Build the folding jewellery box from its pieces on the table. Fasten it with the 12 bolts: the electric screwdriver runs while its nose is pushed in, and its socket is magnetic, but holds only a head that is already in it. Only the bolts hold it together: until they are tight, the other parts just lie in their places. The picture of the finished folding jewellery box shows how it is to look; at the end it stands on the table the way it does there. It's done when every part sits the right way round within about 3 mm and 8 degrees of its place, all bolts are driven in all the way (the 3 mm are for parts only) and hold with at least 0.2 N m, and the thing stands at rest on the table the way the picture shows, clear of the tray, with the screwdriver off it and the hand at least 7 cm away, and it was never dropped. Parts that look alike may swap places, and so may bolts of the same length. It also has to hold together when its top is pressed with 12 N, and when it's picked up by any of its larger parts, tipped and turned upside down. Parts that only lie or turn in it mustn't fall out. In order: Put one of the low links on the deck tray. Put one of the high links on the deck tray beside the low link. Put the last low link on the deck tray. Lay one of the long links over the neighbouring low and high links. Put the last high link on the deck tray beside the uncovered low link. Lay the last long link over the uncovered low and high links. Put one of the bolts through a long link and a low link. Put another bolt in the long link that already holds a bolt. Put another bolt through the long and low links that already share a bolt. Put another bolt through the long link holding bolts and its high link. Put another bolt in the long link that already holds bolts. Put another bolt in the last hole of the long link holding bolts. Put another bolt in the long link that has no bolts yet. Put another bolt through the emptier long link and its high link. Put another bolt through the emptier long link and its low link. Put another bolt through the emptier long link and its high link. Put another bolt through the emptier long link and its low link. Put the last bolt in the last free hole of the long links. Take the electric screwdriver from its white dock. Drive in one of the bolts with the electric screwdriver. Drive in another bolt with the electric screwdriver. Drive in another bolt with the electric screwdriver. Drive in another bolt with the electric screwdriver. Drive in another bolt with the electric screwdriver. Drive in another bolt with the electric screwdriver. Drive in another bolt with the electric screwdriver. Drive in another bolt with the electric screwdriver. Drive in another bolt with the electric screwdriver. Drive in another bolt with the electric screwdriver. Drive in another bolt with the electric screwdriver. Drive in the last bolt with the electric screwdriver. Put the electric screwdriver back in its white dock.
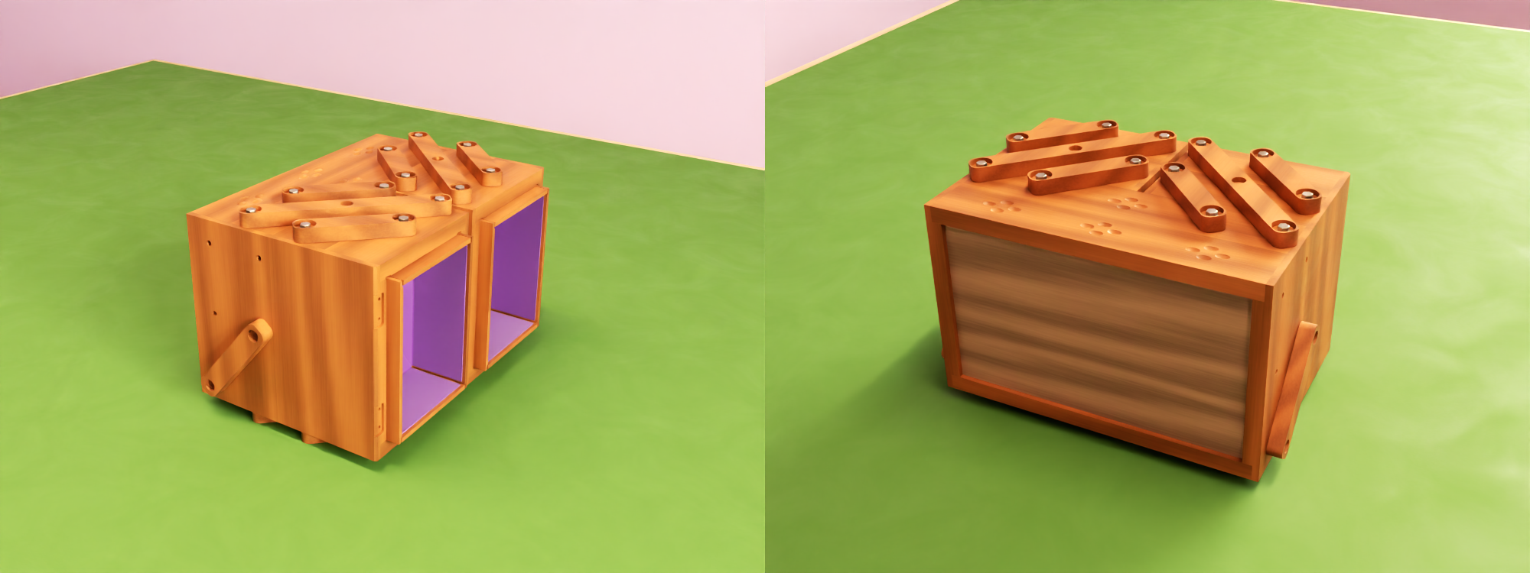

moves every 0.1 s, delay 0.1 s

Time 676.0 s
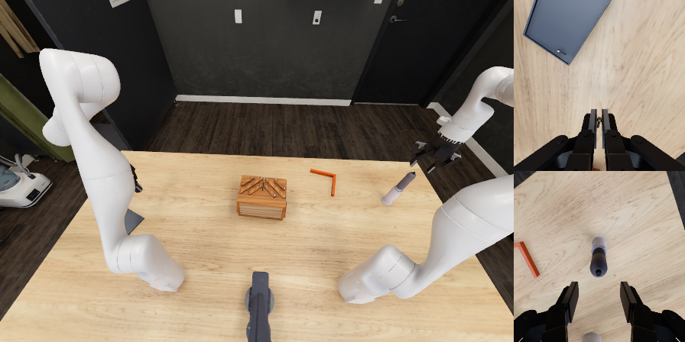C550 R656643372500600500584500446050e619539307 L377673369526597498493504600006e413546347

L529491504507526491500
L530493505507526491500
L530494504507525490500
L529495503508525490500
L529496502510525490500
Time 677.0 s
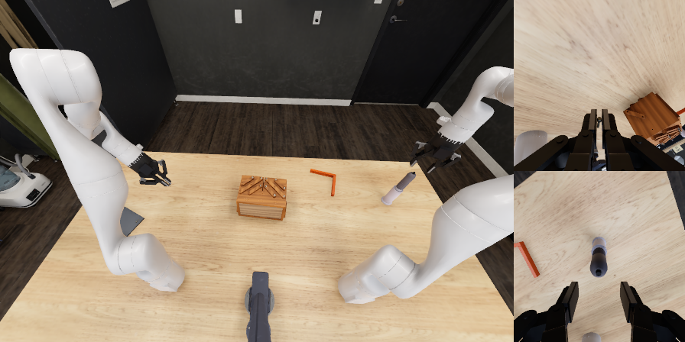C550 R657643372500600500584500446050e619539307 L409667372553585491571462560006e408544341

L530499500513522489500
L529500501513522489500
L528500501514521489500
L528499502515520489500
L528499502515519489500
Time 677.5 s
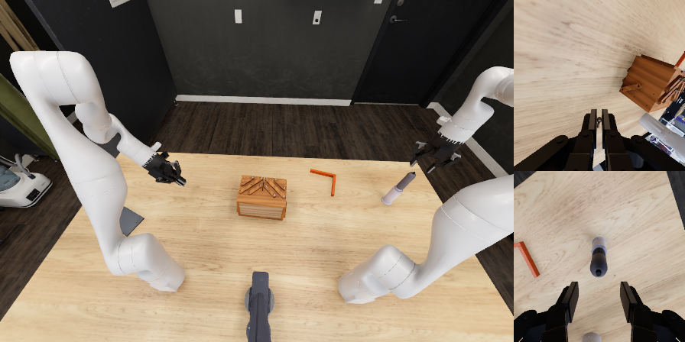C550 R657643372500600500584500446050e619539307 L425666372564576488577438516006e406545343

L527500502515519488500
L527500500515519488500
L527500499516518489500
L527499498517517489500
L526498498517516489500
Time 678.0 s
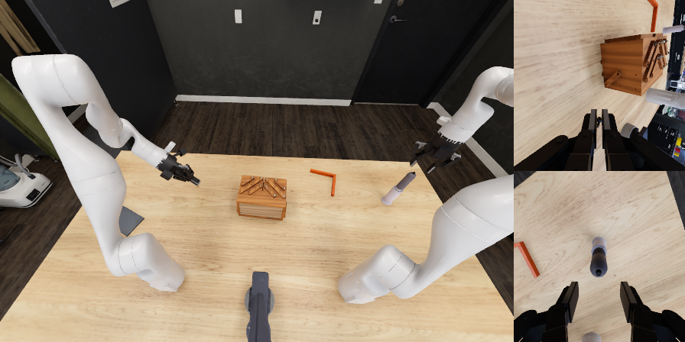C550 R657643372500600500584500446050e619539307 L440666372574565484560425471006e402548347

L526497499517515489500
L526498499517515489500
L527498497517514488500
L526497497517514488500
L525497498517513489500
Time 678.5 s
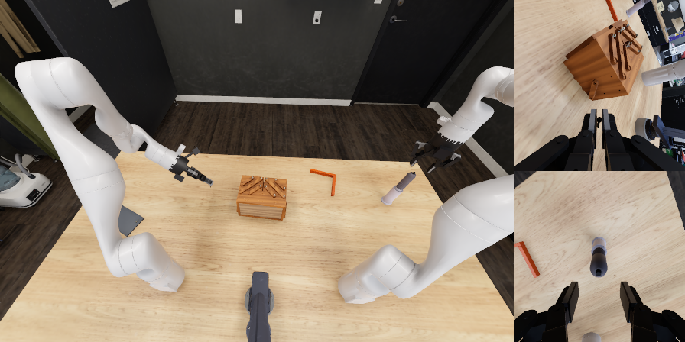C550 R657643372500600500584500446050e619539307 L454665371582555482532431435006e397551350

L525498498517512489500
L526497497518511489500
L525496496518511489500e495508509
L525496495518511489500
L526496494518510488500
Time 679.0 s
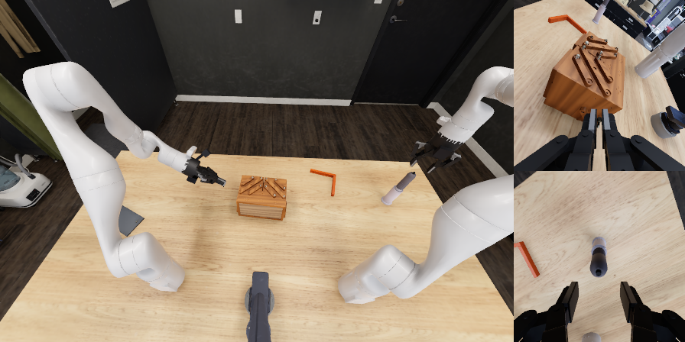C550 R657643372500600500584500446050e619539307 L467663369587544479503453412006e394556354

L528496492518509489500
L530496492518508489500
L534496491516507491500
L537495489513506492500
L532498490508504495500
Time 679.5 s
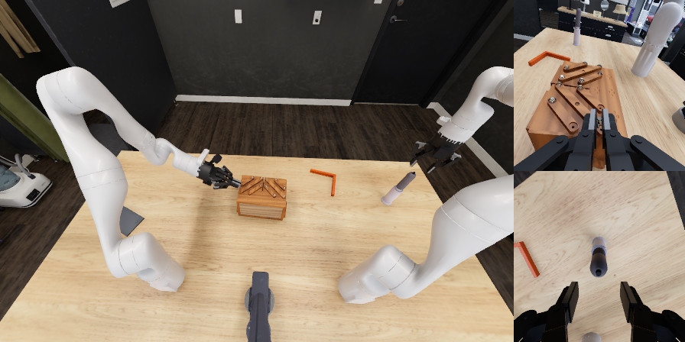C550 R657643372500600500584500446050e619539307 L485661364591534477482483403006e393561360

L524504492504501498500
L513507495
L505508497
L500506500
hold
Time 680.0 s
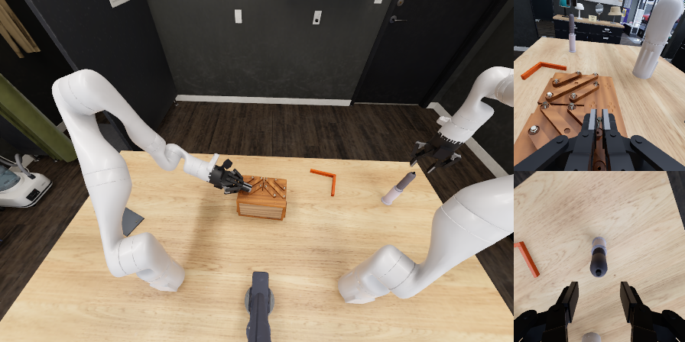C550 R657643372500600500584500446050e619539307 L491664362592533478481487403006e394564364

hold
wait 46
L498502500
L498504500
L499505501
L500504500
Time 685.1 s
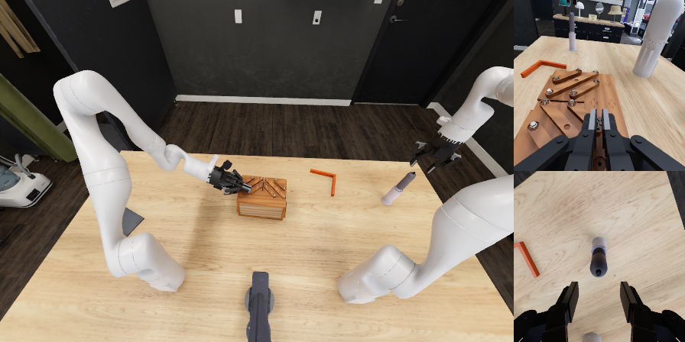C550 R657643372500600500584500446050e619539307 L491665362592533478481487403006e394565365

L500503499
L501502499
L502502499
L502502500e505501502
hold
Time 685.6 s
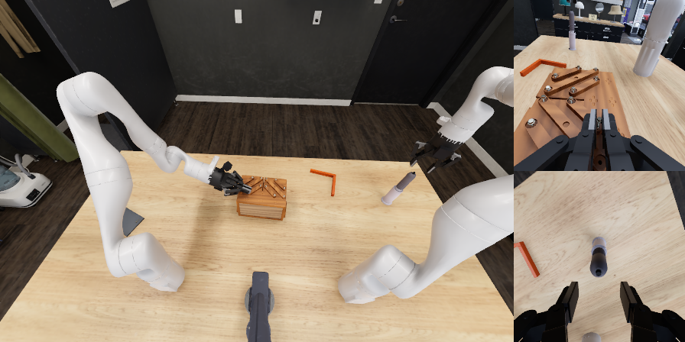C550 R657643372500600500584500446050e619539307 L491667362592533478481487403006e395566366

L501500500
L501501500
L501502500
hold
hold
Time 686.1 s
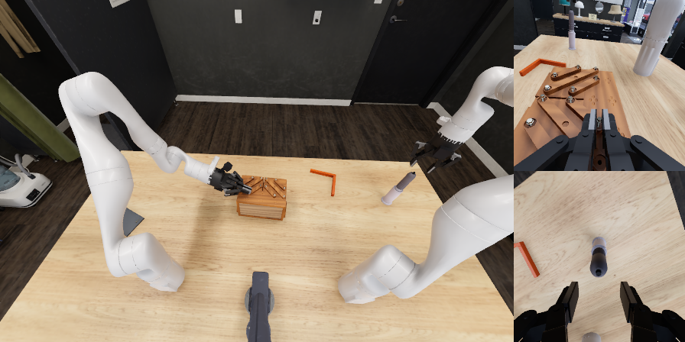C550 R657643372500600500584500446050e619539307 L491667362592533478481487403006e395566366

hold
L501502500
hold
hold
hold
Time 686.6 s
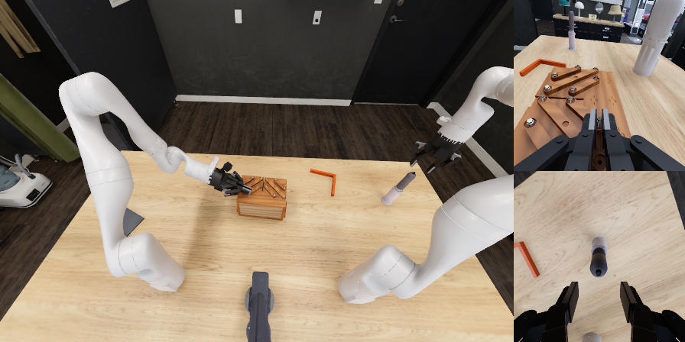C550 R657643372500600500584500446050e619539307 L491667362592533478481487403006e395566366

L501502500500500500514
L501502500500500500504
hold
hold
hold
hold
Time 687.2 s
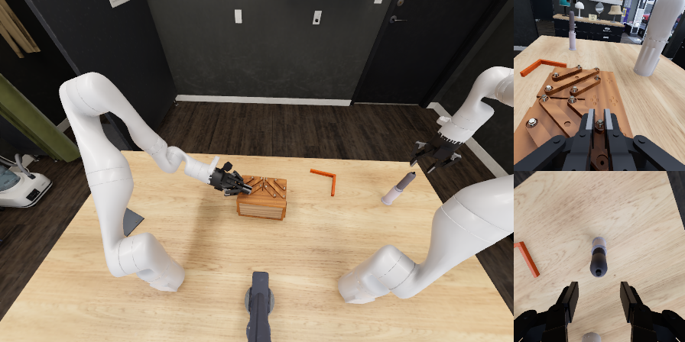C550 R657643372500600500584500446050e619539307 L491667362592533478481487403010e395566366

hold
hold
hold
hold
hold
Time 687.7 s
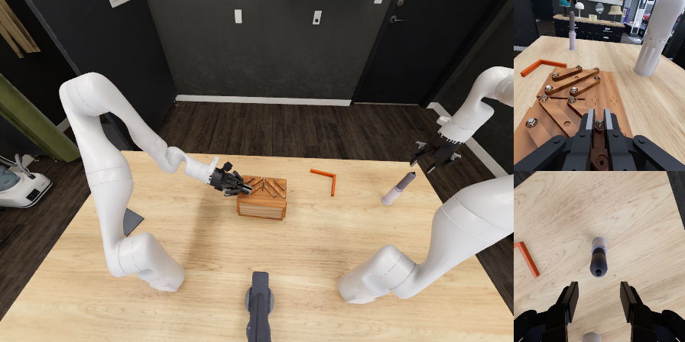C550 R657643372500600500584500446050e619539307 L491667362592533478481487403010e395566366

hold
hold
hold
hold
hold
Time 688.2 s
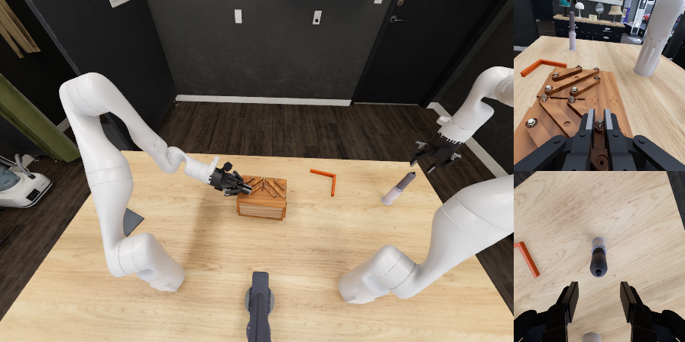C550 R657643372500600500584500446050e619539307 L491667362592532478481487403010e395567366

hold
hold
hold
hold
hold
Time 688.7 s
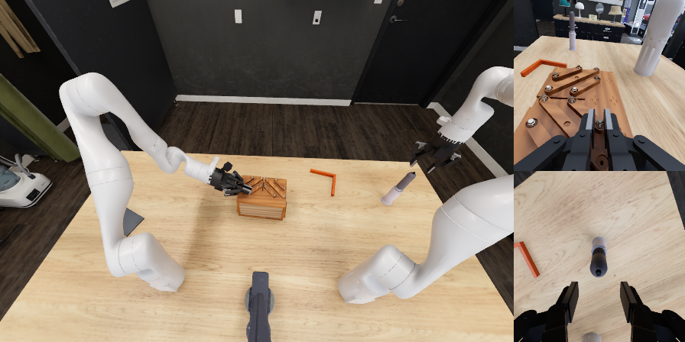C550 R657643372500600500584500446050e619539307 L491667362592532478481487403010e395567366

hold
L499498499
L497492499
L488487503498500501500
L474488510495498503500
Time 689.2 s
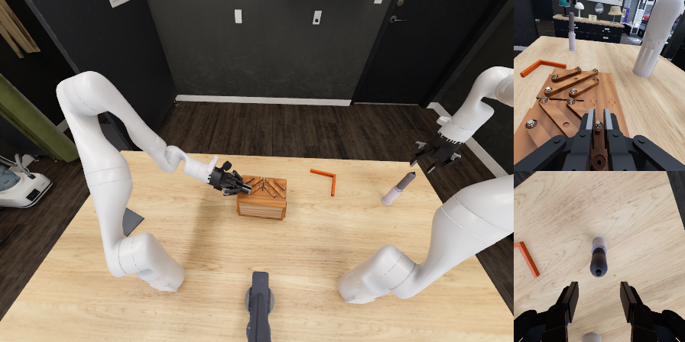C550 R657643372500600500584500446050e619539307 L489664362592533477481486403010e394564363

L466494514491496505500
L466501513487494507500
L471506512483493509500
L476505511481492510500
L480505509481491511500
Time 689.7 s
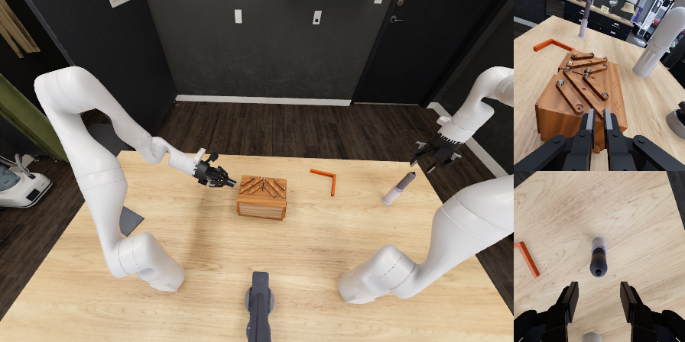C550 R656643372500600500584500446050e619539307 L473664369589540479496460408010e393559357

L481505508481490511500
L480506507481490511500
L480506506482489511500
L480506506482488511500
L479505506482488511500
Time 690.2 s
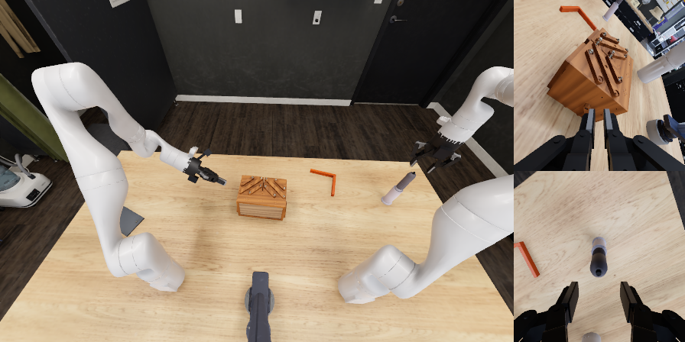C550 R657643372500600500584500446050e619539307 L462667372584550481523434429010e398555355

L479506506482487511500
L479506504482486511500
L478507502481486511500
L476507502482485512500e512496498
L476508502482484512500
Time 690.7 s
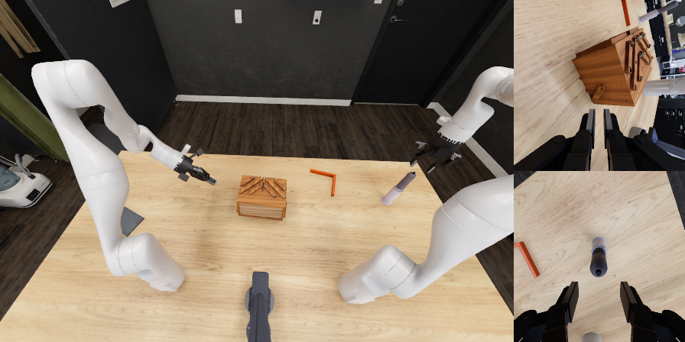C550 R657642372500600500584500446050e619539307 L450670374578561483552423464010e402553353

L476506502482483512500
L476506500482483512500
L475506500483482512500
L475507499483481512500
L473507499483480512500
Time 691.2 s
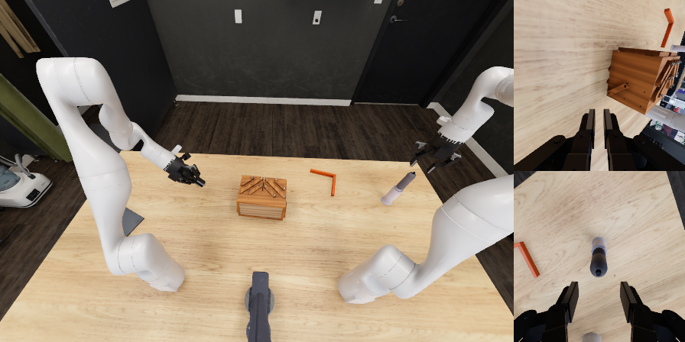C550 R657643372500600500584500446050e619539307 L437674375569571485573432510010e406550352

L474507498483480512500
L475507498484480511500
L475507497485479511500
L475507496485478512500
L476507496486477512500
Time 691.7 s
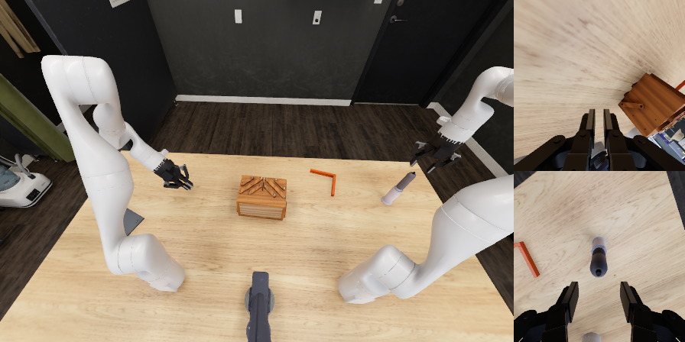C550 R657643372500600500584500446050e619539307 L424677374558580488571457556010e410550351

L475507496487477511500
L474507496487477511500
L474506496487477511500e511502504
L474507495488476511500
L474507493489475510500
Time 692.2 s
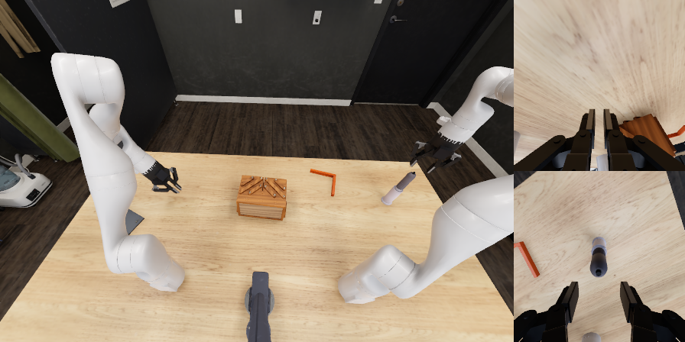C550 R657643372500600500584500446050e619539307 L410681372546588491544486589010e415550352

L475507492490475510500
L475507493490475510500
L475507493491475510500
L476507491492474510500
L476506491493474510500e511503505
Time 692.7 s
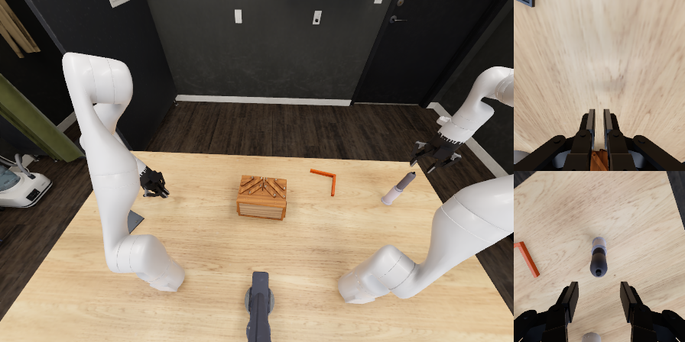C550 R657643372500600500584500446050e619539307 L396685367533594494498507600010e418551353

L476506490493474510500
L477507489493474509500
L477507487494473509500
L478506485496473509500
L478505485497473509500
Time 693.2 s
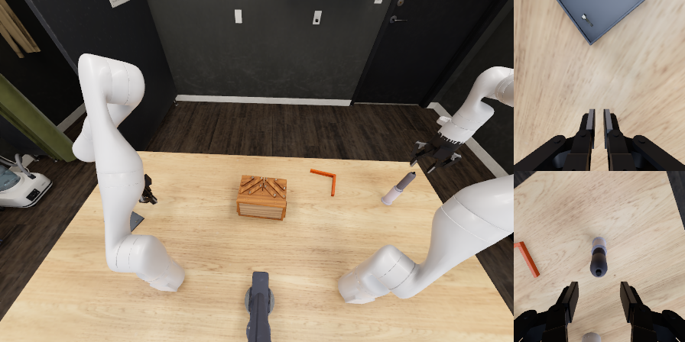C550 R657643372500600500584500446050e619539307 L384688361520598497449513585010e421553356

L476506482497473509500
L473507478497473508500
L471508477498477507500
L473510478499485505500
L479511484500492502500
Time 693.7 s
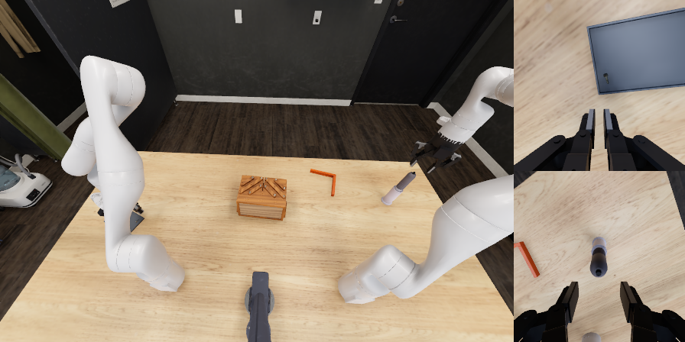C550 R657643372500600500584500446050e619539307 L370692350508600499417507555010e417556360

L487510491
L495507497
L499503499
hold
L500500500
